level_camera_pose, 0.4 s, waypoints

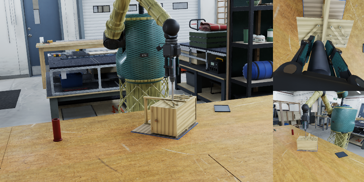R 172 302 1714, 0 100 1, 70 0 71, 32. Base. Camera 626, -1 22 97, 100 5 0
R543576679500600501570500571032 B500500500

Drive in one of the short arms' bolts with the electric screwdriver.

R544576679500600500570500571023
